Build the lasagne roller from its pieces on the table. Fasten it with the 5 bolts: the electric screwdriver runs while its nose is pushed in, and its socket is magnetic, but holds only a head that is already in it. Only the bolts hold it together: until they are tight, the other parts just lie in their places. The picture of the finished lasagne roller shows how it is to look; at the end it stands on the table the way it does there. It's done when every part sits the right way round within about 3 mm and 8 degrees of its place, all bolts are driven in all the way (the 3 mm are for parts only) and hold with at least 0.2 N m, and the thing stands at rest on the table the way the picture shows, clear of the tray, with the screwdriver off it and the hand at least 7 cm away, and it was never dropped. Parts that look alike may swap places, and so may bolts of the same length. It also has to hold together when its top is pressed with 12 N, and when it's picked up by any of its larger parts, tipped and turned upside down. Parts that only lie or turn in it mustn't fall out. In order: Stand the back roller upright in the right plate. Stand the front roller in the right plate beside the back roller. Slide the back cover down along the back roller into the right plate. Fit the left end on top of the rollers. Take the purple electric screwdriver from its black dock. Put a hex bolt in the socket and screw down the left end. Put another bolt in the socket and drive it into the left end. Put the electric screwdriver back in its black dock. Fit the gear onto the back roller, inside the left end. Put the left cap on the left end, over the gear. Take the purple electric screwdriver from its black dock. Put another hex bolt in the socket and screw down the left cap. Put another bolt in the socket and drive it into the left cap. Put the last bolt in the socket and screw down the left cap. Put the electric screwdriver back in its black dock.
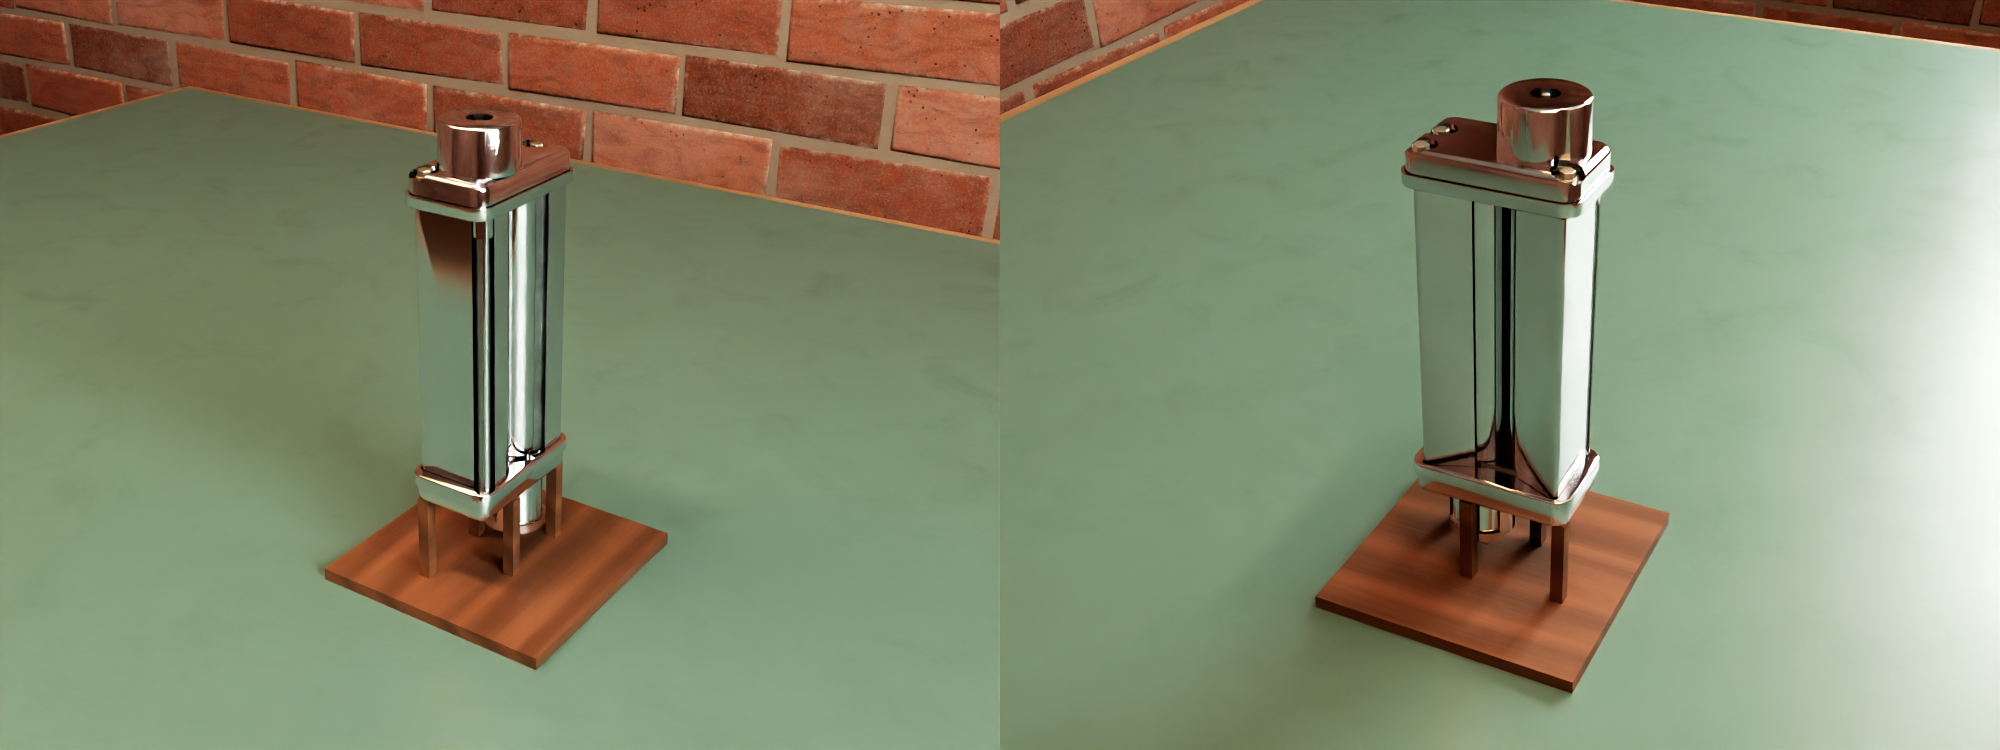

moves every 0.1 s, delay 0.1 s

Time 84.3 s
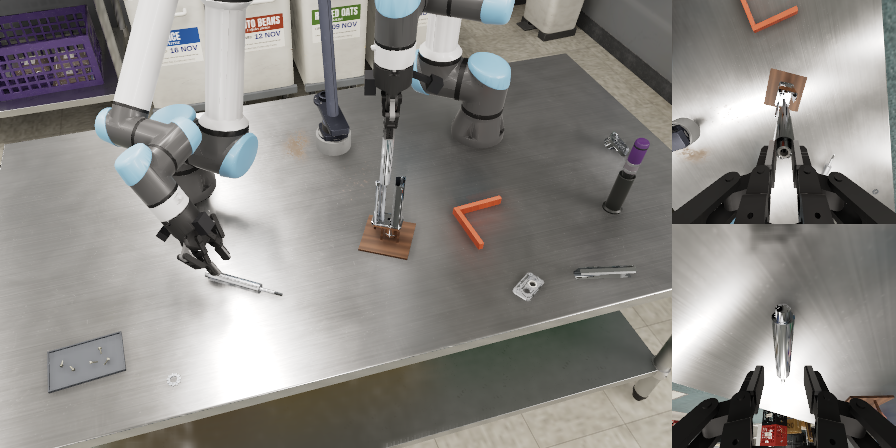C546 R436744457547587484532500595040 L528681491501600500489500401015

hold
hold
hold
L500500500
L500502500
L500506500
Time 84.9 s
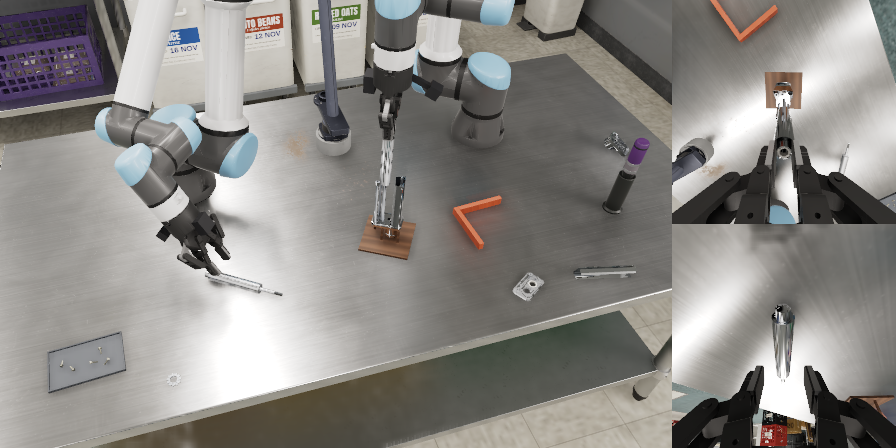C546 R436744457547587484532500595040 L528681491501600500474500403015

L500511500
L500515500
L499518500
L499521500
L500521500
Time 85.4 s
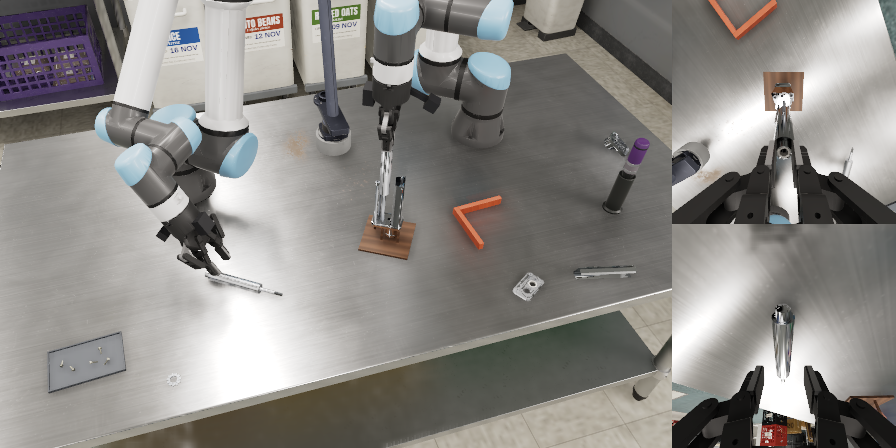C546 R436744457547587484532500595040 L527690491501600500474500403015

L500519500
L500516500
L500513500
L500509501
L500504501
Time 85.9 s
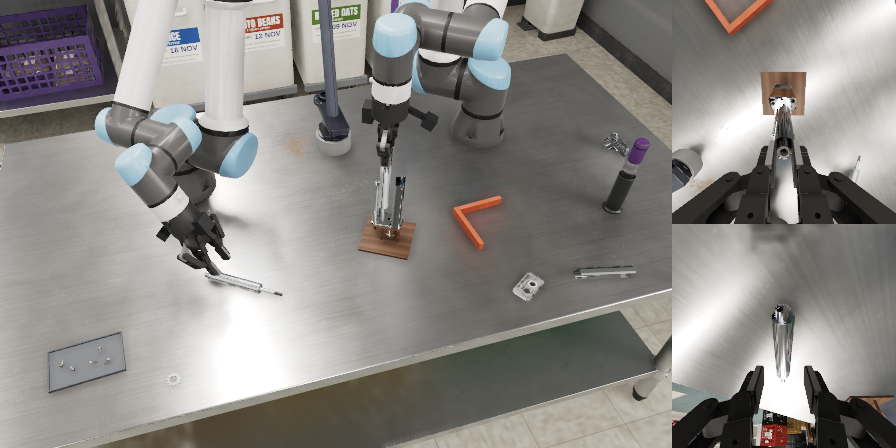C546 R436744457547587484532500595040 L527699491501600500474500403015

L500501500
hold
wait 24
L500500500
L500502500
L500504500
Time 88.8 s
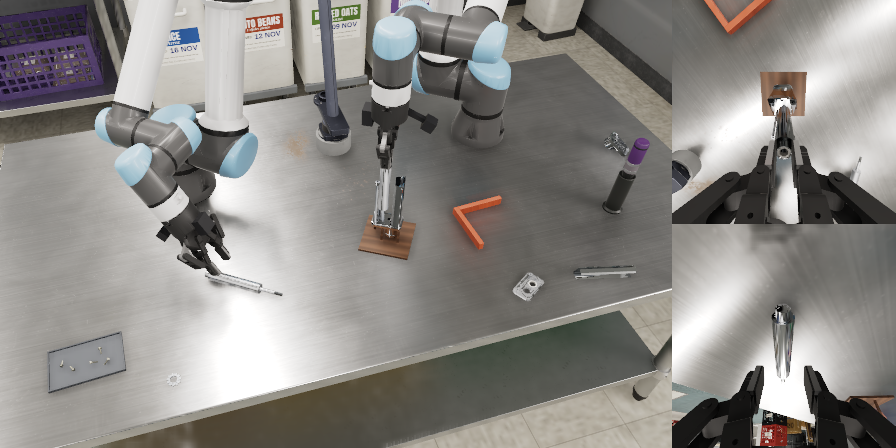C546 R436744457547587484532500595040 L527700491501600500474500403015

L500505500
L500505500
L500505500
L500504500
L500504500
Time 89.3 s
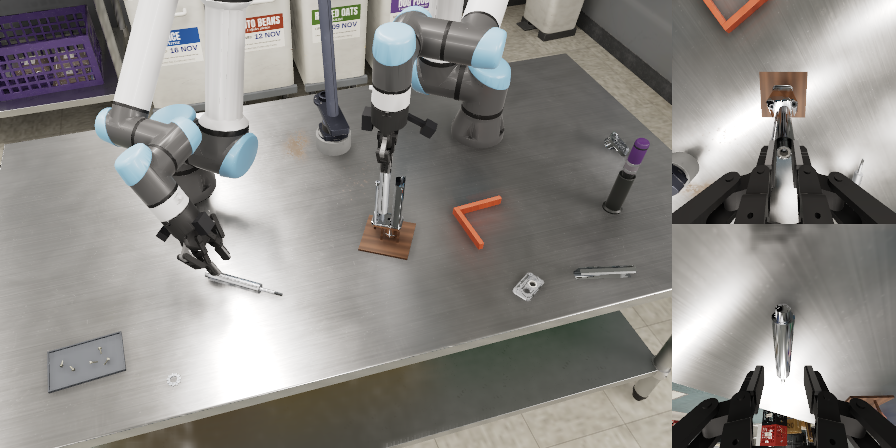C546 R436744457547587484532500595040 L527703491501600500474500403015

L500504500
L500504500
L500504500
L500505500
L500505500
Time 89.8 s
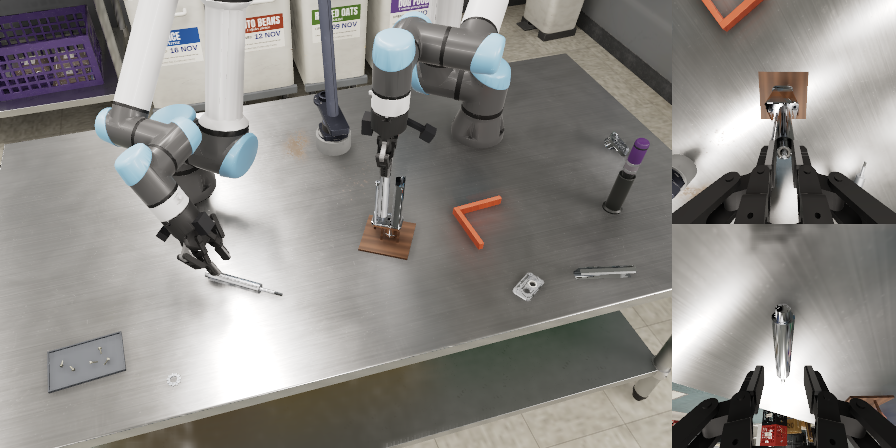C546 R436744457547587484532500595040 L527706491501600500474500403015

L500504500
L500504500
L500504501
L500504501
L500504500
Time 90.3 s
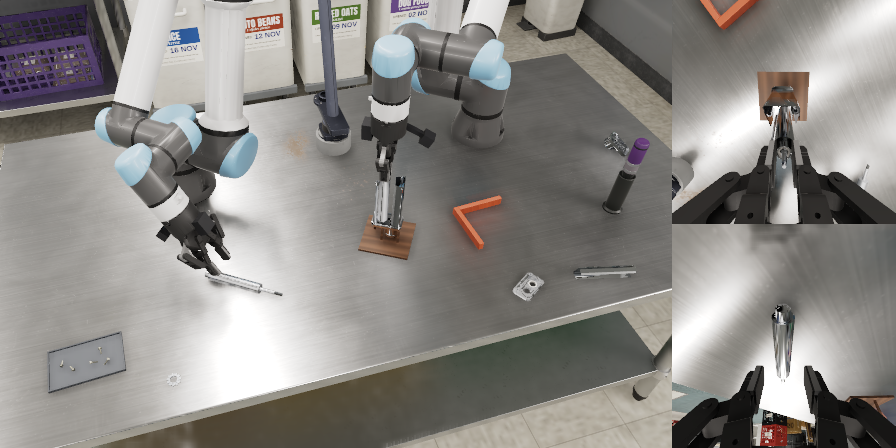C546 R436744457547587484532500595040 L527710491501600500474500403015

L500503500
hold
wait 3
L500501501500500500514
L500500501500500500507
L500499501
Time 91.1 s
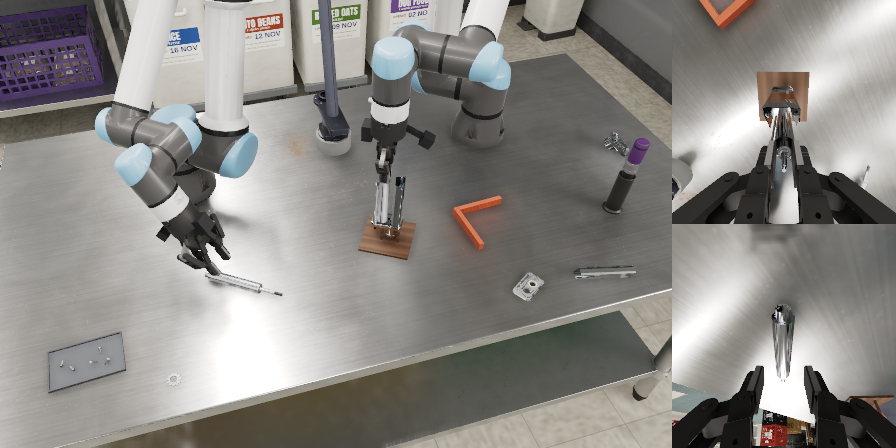C546 R436744457547587484532500595040 L527710491501600500474500403028

hold
hold
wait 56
R501501500
R502503499
R503507498
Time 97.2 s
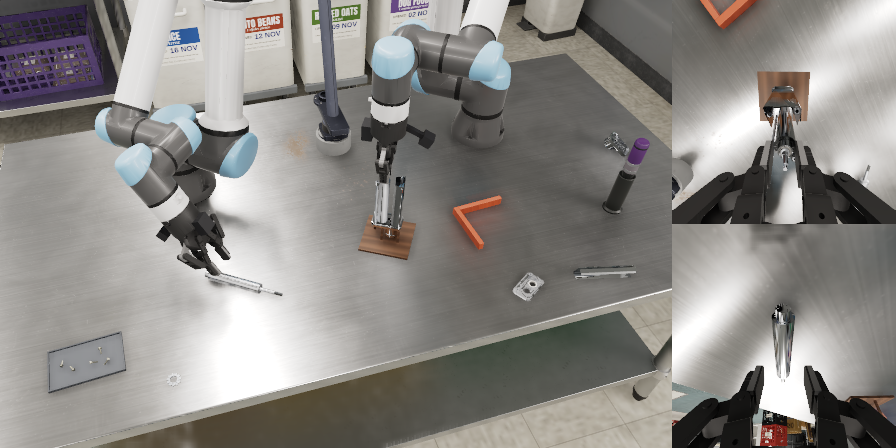C546 R436744457547587484532500595040 L527710491501600500474500403022

R505511498
R507514498
R508516498
R508516497
R508514497
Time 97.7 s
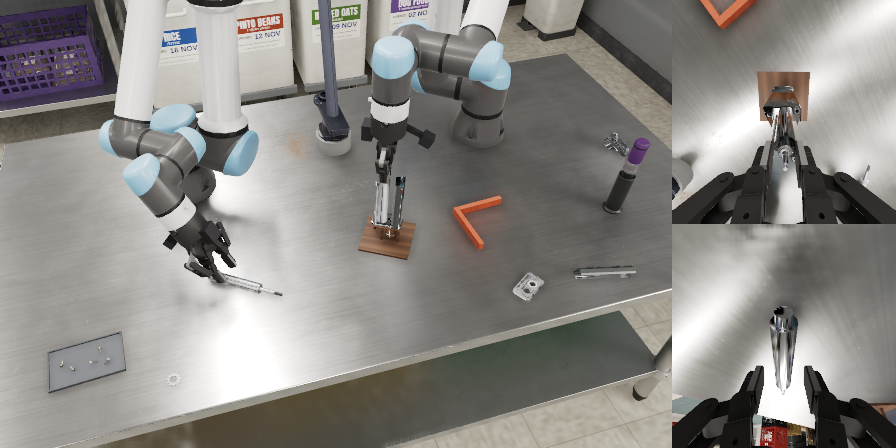C546 R439751456547587484532500595040 L527710491501600500474500403022

R506511498
R504507499
R503504500
R501502500
R500502500
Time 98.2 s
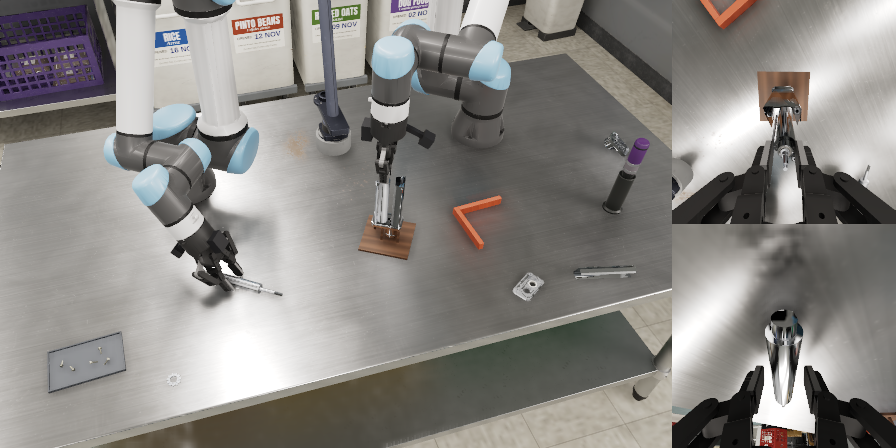C546 R442756455547587484532500595040 L527710491501600500474500403022

hold
hold
R500500500500501500460
hold
hold
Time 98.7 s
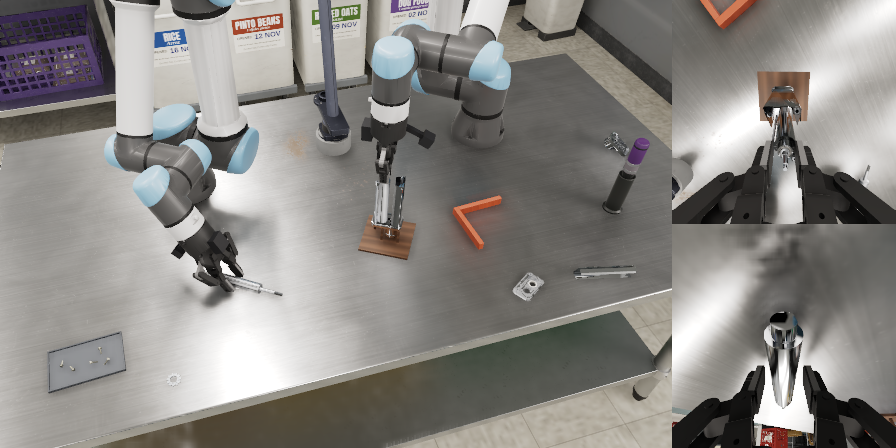C546 R442756455547587484533500594028 L527710491501600500474500403022

hold
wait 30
R501500500
R501497500 L500497499
R501493500 L500494499
R499484499 L500487500
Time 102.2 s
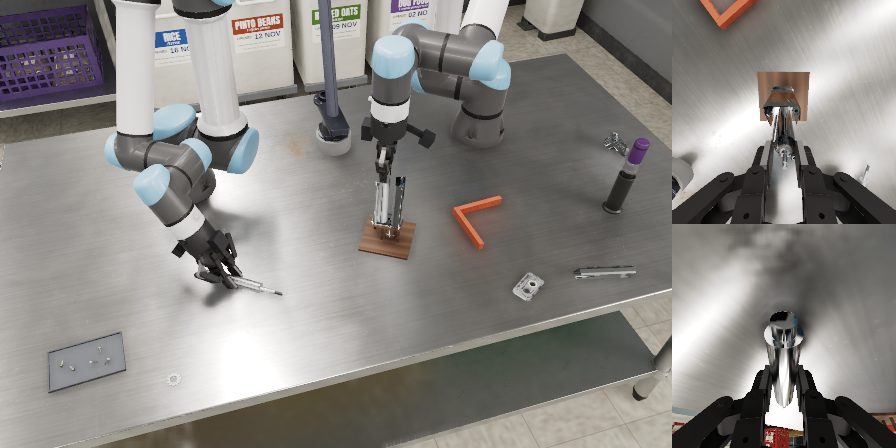C546 R443756455547587484533500594023 L527709491501600500474500403022

R498473499 L500479501
R500464500499498500500 L501471500500499500500
R504458501498496500500 L501465500500498500506
R509454503495492500500 L502458500501496500500
R514453505493488500500 L503454500501493500500
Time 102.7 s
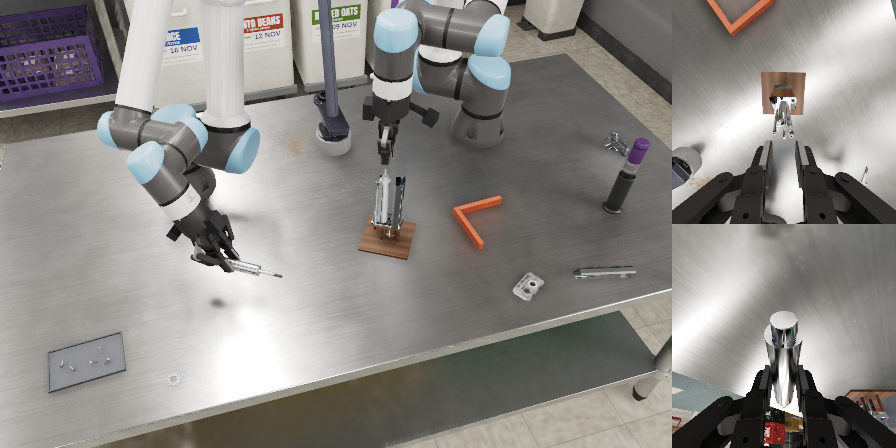C546 R443739455548586483529502596023 L528694491500600499476499403029

R519455508490484500500 L504453499501491500500
R524455509487480500500 L505450498500489500500
R527457510484477500500 L506448498501488500500
R529460511483475500500 L506449498501488500500
R530461512482475500500 L506450498501488499500
